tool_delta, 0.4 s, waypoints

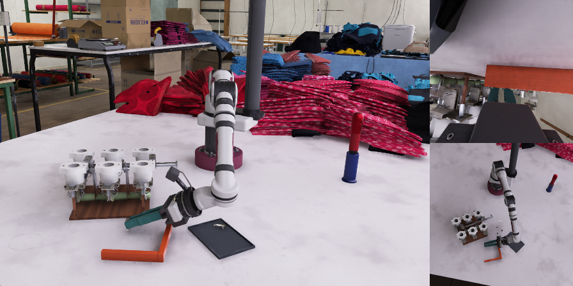R -186 471 851, -89 42 16, -17 0 -98, 11. Camera 495, 1 30 95, 100 -3 0

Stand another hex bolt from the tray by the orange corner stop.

R501500500500500500514
